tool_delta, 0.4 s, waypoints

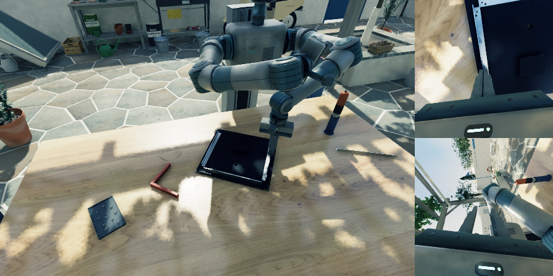R 360 258 716, 67 7 74, -24 96 13, 39. L 269 704 729, 1 100 1, -94 0 33, 1. Base. Camera 743, -2 64 76, 100 3 0

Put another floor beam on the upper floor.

R500500500500500500500 L499494507500500500499
